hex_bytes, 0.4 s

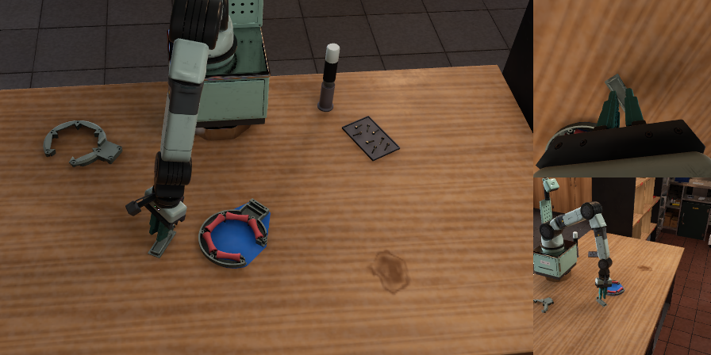R -204 1373 1029, -21 98 -4, -72 -12 68, 15. Camera 1429, 3 75 66, 100 -4 0

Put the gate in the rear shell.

8617E37A6693935AF8D68
